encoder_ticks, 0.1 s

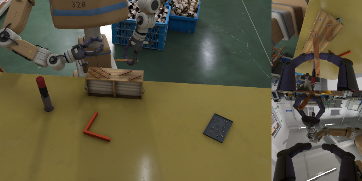R joints 49 34 -71 92 0 42 -30, 400 5 1074, 0 95 31, -100 0 0, 25, tips 0 -21 130, 0 20 131. L joints 104 25 -104 91 -61 20 -9, 432 109 959, -1 -37 -93, 98 16 -8, 8, tips 0 13 129, 0 -12 130. Torso joints 496. Base. Camera 1437 -134 1781, -69 20 -70, 27 96 1
2608,2434,1236,3098,2050,2530,1705,25,0,-21,130,0,20,131,3237,2334,868,3084,1358,2281,1948,8,0,13,129,0,-12,130,496,0,0,2048

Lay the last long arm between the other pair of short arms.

2608,2434,1236,3098,2049,2530,1705,25,0,-21,130,0,20,131,3248,2283,846,3054,1321,2269,1965,0,0,11,128,0,-7,127,496,0,0,2048
